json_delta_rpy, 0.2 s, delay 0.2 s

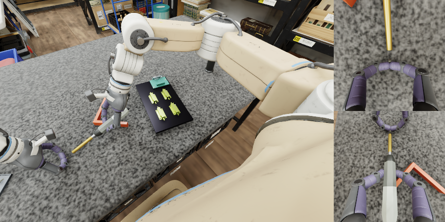R 425 -38 60, 1 53 -85, 100 0 1, 20, tips 0 -18 145, 0 19 146. L 426 126 1, 1 -30 -96, -100 0 -1, 0, tips 0 7 130, 0 -5 131. Base. Head -37 52. Camera 98 -45 468, 49 -37 -79, -60 -80 0

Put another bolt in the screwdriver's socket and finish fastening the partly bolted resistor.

{"right": {"position": {"x": 0.0, "y": 1.0, "z": -1.5}, "grip": 0.04}, "left": {"thumb": {"thumb_x": 0.0, "thumb_y": -2.2, "thumb_z": -0.1}, "index": {"index_x": 0.0, "index_y": 2.0, "index_z": -0.1}}}
